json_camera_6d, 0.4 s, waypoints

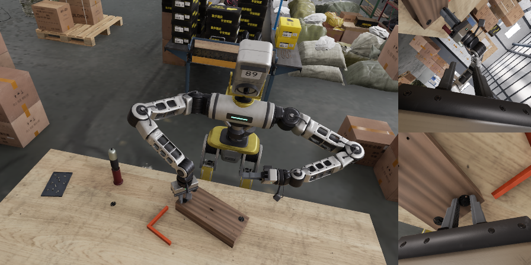R -68 305 1185, -6 77 64, -90 24 -37, 22. L 192 182 1088, -99 -2 10, -9 -30 -95, 34. Base. Camera 1077, 7 -76 -65
{"right": {"position": [-0.068, 0.305, 1.185], "rotation": [0.438, 0.594, -0.674, -0.897, 0.241, -0.370], "gripper": 0.022}, "left": {"position": [0.192, 0.182, 1.088], "rotation": [-0.053, 0.953, -0.300, -0.092, -0.304, -0.948], "gripper": 0.034}, "base": [0.000, 0.000, 0.000]}

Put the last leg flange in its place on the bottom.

{"right": {"position": [-0.068, 0.298, 1.180], "rotation": [0.439, 0.594, -0.674, -0.897, 0.242, -0.371], "gripper": 0.029}, "left": {"position": [0.192, 0.182, 1.089], "rotation": [-0.049, 0.949, -0.310, -0.101, -0.314, -0.944], "gripper": 0.034}, "base": [0.000, 0.000, -0.001]}
